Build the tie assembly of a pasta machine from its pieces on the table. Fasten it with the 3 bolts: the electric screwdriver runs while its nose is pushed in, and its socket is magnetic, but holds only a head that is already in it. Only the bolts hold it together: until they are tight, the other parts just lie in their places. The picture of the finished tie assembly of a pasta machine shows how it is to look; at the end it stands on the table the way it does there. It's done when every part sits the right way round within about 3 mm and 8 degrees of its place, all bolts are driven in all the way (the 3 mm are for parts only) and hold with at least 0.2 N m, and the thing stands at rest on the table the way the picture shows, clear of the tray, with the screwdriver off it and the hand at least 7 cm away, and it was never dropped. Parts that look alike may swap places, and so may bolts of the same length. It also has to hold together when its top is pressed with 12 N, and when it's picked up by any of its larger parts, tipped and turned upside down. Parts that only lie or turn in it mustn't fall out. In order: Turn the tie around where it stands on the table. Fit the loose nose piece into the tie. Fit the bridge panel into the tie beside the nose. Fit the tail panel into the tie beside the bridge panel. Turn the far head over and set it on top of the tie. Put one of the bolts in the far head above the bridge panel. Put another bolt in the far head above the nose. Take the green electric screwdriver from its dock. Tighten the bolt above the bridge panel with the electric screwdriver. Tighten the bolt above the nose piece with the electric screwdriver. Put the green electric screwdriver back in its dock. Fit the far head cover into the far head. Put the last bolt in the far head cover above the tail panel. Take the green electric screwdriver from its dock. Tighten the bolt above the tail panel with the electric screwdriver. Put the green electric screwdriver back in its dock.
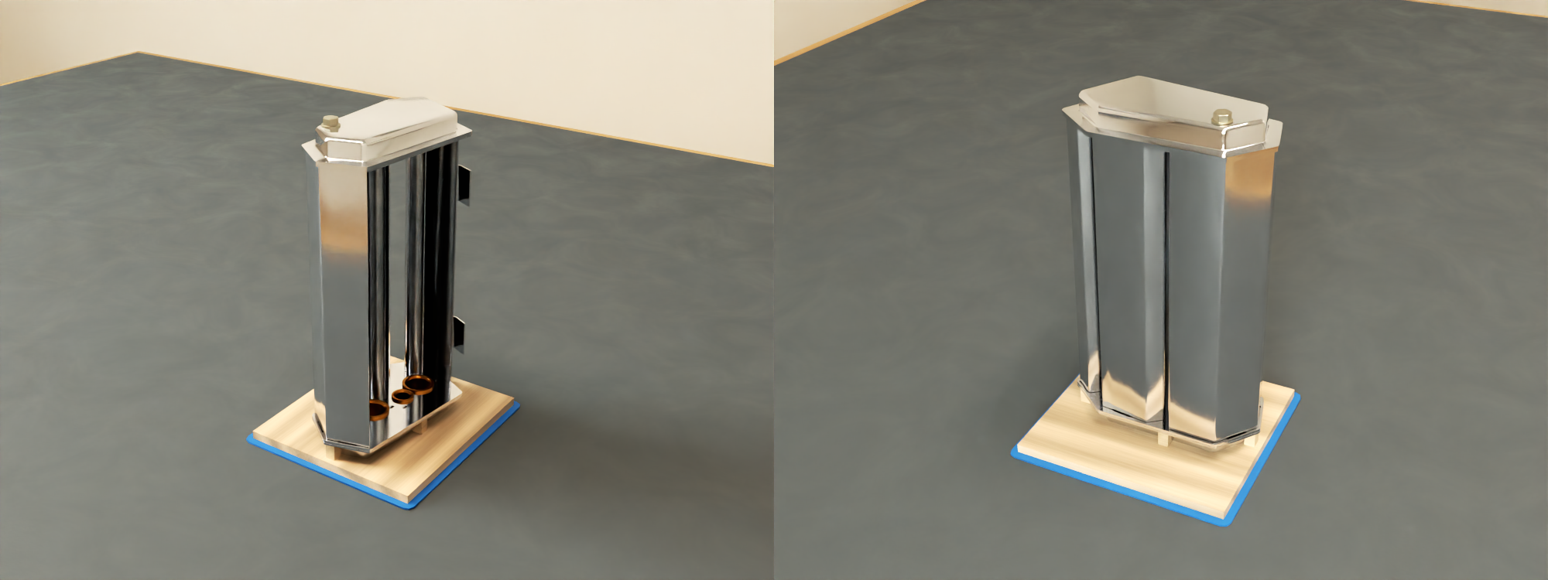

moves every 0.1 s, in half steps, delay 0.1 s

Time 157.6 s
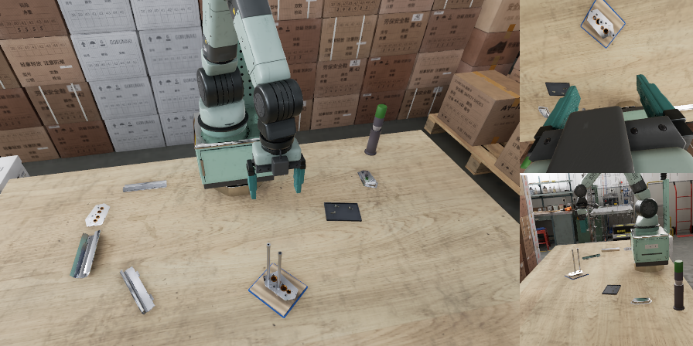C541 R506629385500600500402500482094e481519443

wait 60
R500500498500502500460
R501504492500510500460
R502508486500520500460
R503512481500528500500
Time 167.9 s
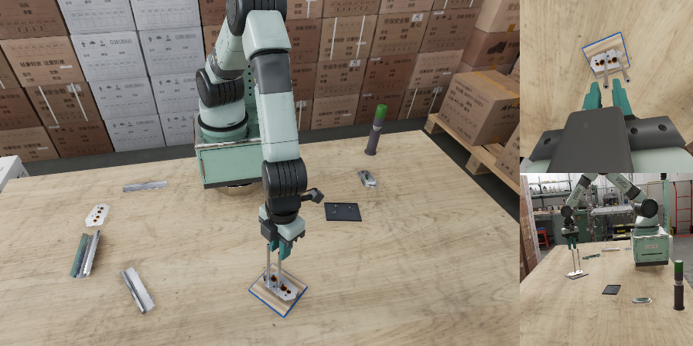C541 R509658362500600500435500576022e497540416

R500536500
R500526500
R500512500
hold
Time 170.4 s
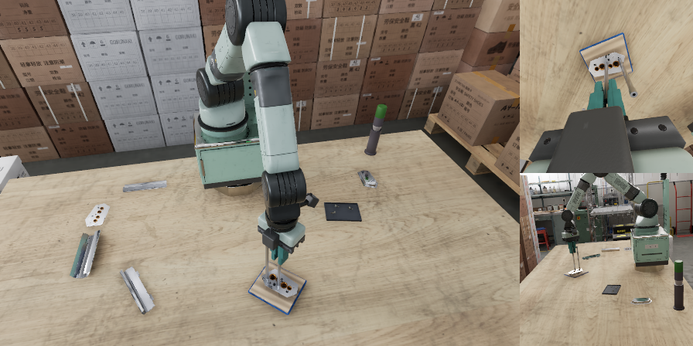C541 R509662362500600500420500561009e495541414

R500498502500464500500
R500496502500464500500
R500496500500462500500
R500498500502464500500
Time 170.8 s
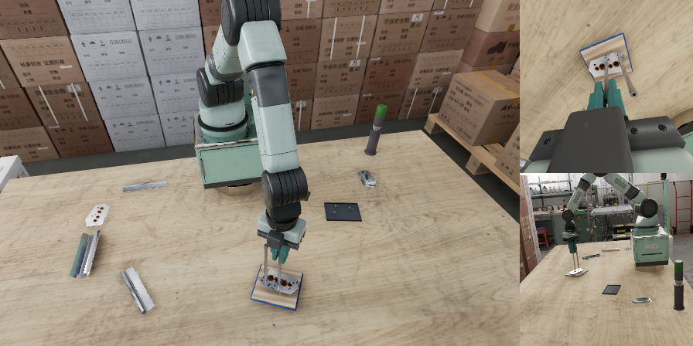C541 R509662363500600500407500536009e493541413

R500498500502464500500
R500498502500464500500
R500496502500462500500
R498498502500462500500
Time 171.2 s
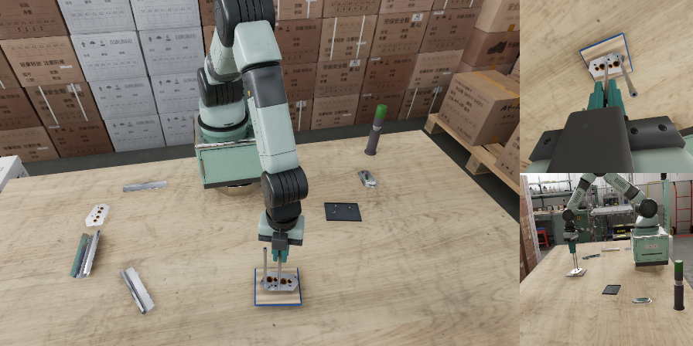C541 R509662363500600500401500513009e491541412

R500498500500464500500
R500498502500464500500
R500498502500464500500
R498498500500462500500
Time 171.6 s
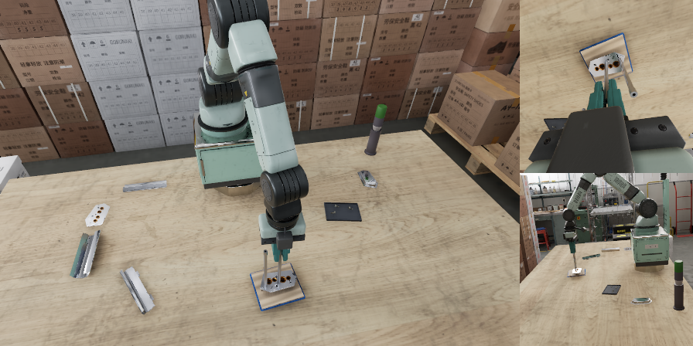C541 R509661363499600500402499481009e487540411

R500498500500462500500
R500498500500464500500
R502500502500464500500
R500500502500464500500
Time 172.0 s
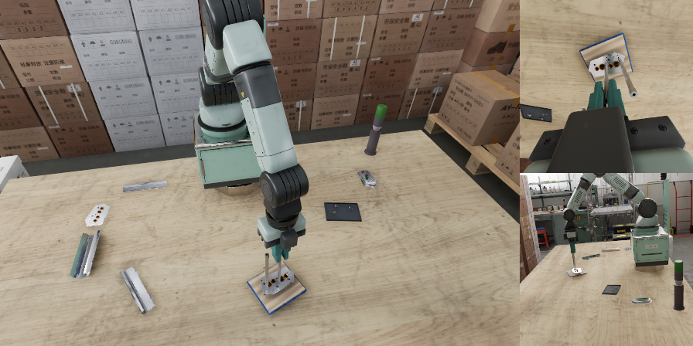C541 R509661363500600500410499457009e485541411

R500500502500464500500
R500498502502464500500
R498498502502464500500
R500498500500464500500
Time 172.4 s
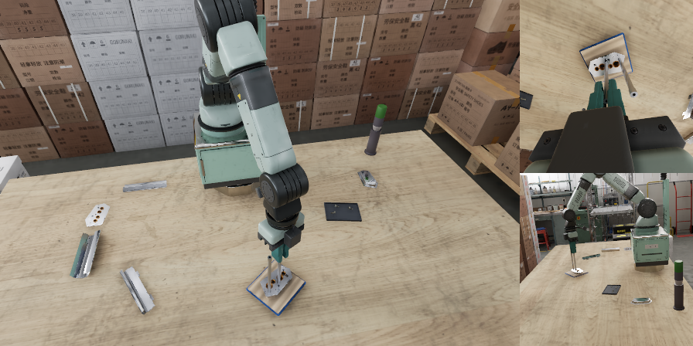C541 R509661364500600500427500432009e482541409

R500498500498462500500
R502498502500462500500
R500498502500464500500
R500498502500464500500
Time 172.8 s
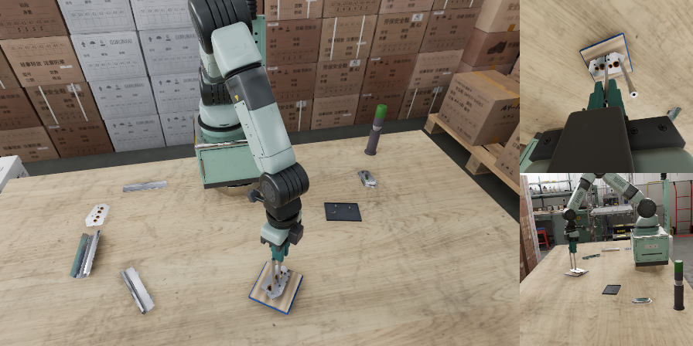C541 R509661364500600500447500416009e480541409

R500498502500464500500
R498498502500464500500
R500498502500462500500
R500498500500464500500
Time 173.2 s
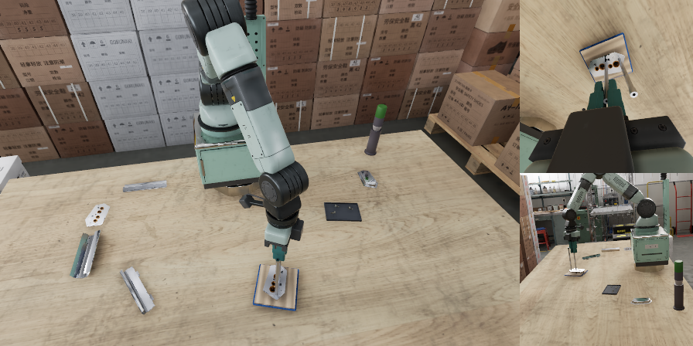C541 R509661364500600500475500403009e477542408

R500498500500464500500
R500498502500462500500
R502498502500462500500
R500498502500464500500
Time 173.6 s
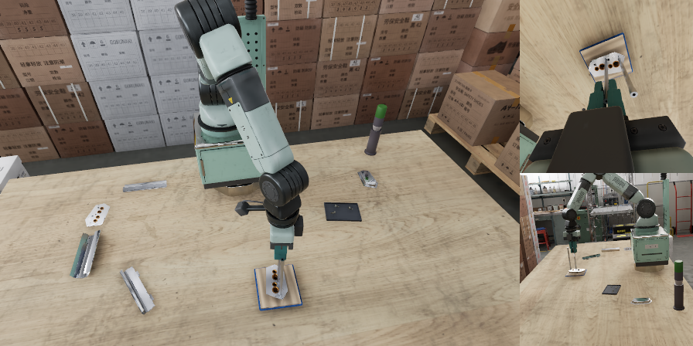C541 R509661365500600500503500400009e474542407

R500498500500464500500
R500500500500464500500
R500500500500464500500
R500498502500472500500
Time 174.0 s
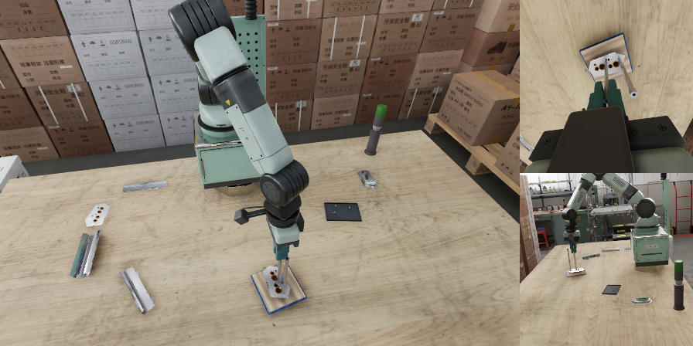C541 R509661365500600500531500405009e471543406

R500500502500478500500
R500506500500486500500
R500514500500494500500
R500512500
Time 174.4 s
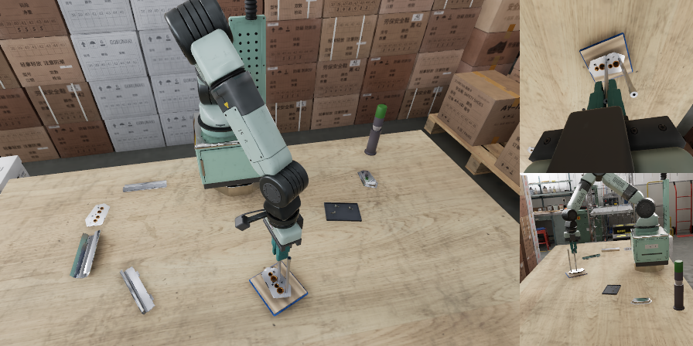C541 R509663365500600500541500409009e471545405

hold
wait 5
R500500500
hold
R500502500
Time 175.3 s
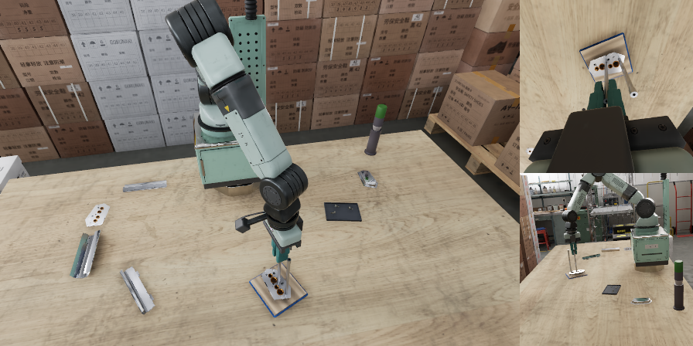C541 R509664365500600500541500409009e471545404

hold
hold
R500500500
R500502500
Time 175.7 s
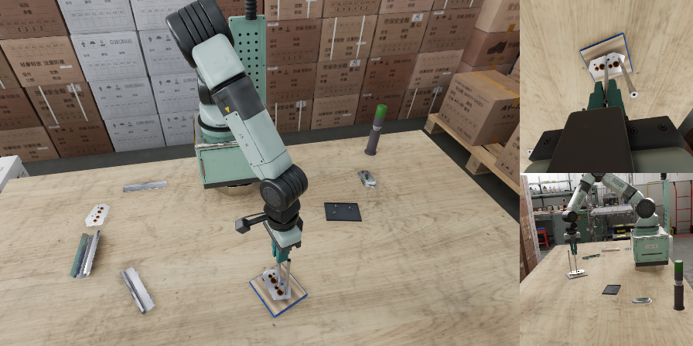C541 R509664365500600500541500409009e471545404

R500502500
R500498500
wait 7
R500500500500500500514
R500500500500500500513
hold
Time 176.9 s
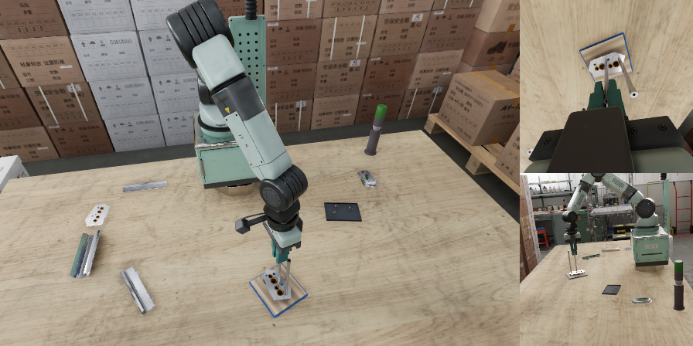C541 R509665365500600500541500409020e471545404

hold
R500488500
R502466500
R502444500
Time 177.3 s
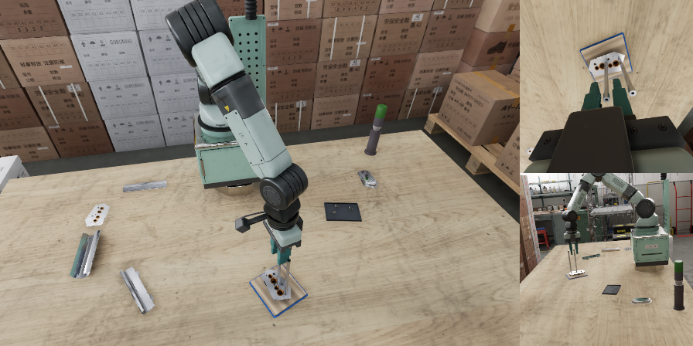C541 R509661365500600500541500409022e470543406

R500430500
R498432498
R500444500
R500468500
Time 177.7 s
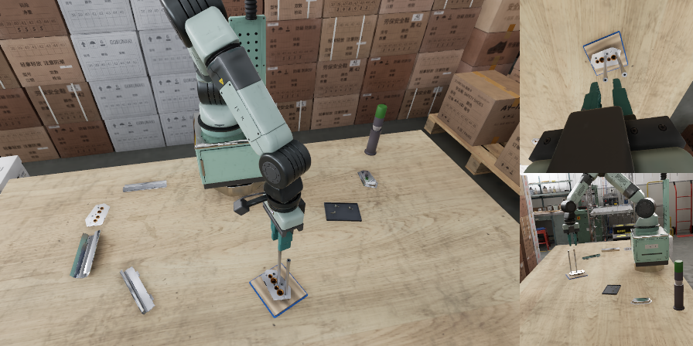C541 R509647365500600500541500409022e468537412

R500486500
hold
hold
hold
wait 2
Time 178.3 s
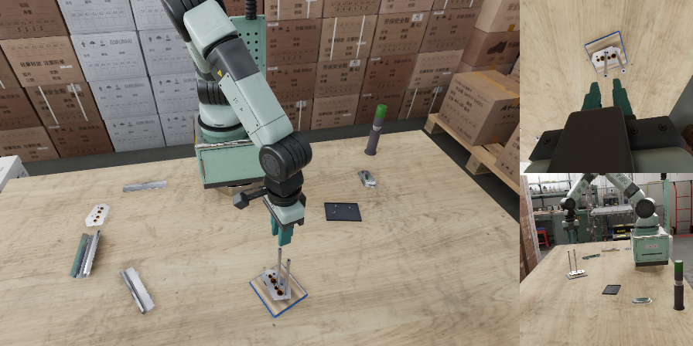C541 R509646365500600500541500409022e467536413

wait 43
R496502499500502500494
R477508498500508500500
R455514495500516500500
R434520491500526500500
R419526487500532500500
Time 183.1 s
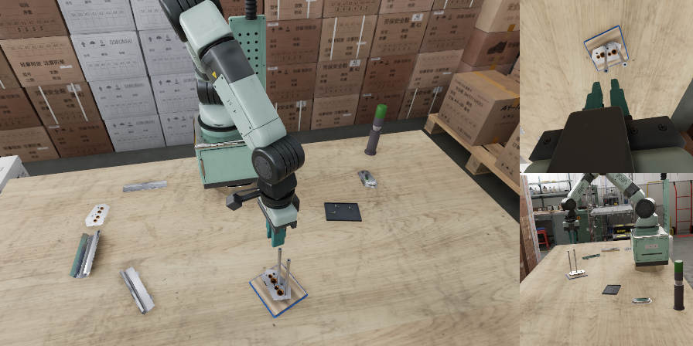C541 R504647364500600500535500406016e466536413

R409530489500534500500
R409530491500534500500
R407532491500536500500
R407532491500536500500
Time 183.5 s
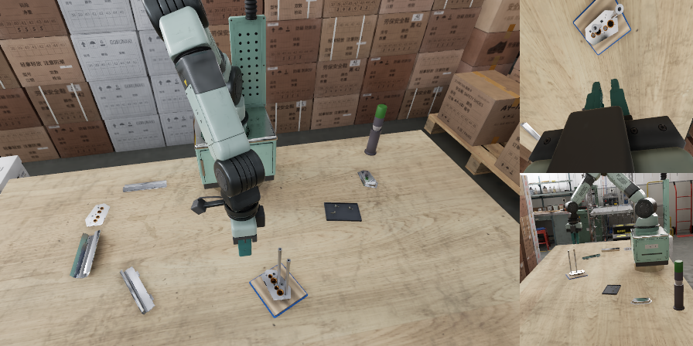C541 R483654361500600500508500400016e456538412

R408532493500534500500
R408530493500534500500
R408528495500536500500
R408528497500534500500
